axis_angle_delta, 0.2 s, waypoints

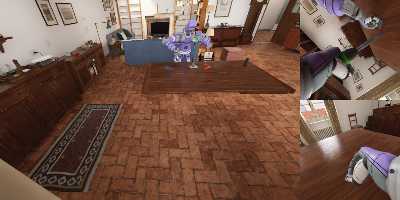R 675 -208 850, 45 51 -74, 71 -70 -5, 0, tips 18 37 103, 20 54 104, 6 44 72, -10 40 64. L 697 -5 1151, 96 -26 -10, 27 96 8, 0, tips 14 -39 123, 18 -47 124, 6 -40 76, -10 -38 73. Base. Camera 2652 -482 1571, -80 -9 -59, -7 100 -5

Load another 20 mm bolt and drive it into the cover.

right position: 0.1 -2.8 -0.5; rotation: -0.51 0.54 -0.67 9.7; gripper: 0.5; thumb: 0.0 -0.4 0.2; index: -0.2 0.7 0.3; middle: 0.0 0.0 0.2; ring: 0.0 0.0 0.1
left position: -0.1 0.0 0.1; rotation: 0.15 0.99 0.03 0.3; thumb: 0.9 -2.6 -1.2; index: 0.5 2.4 -1.3; middle: 0.0 -0.1 -0.4; ring: 0.0 -0.2 -0.7
base: 0.0 0.0 0.0
